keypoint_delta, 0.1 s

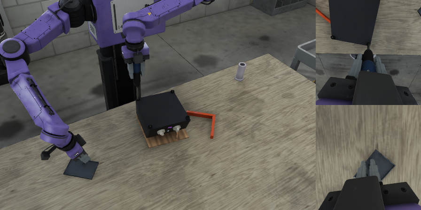R -273 879 647, 27 94 21, 61 0 -79, 12. L -79 664 899, 0 100 1, -94 0 -33, 34. Base. Camera 919, 1 68 73, 100 -1 0

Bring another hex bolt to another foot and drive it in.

R500500500 L500501501532500510468501487
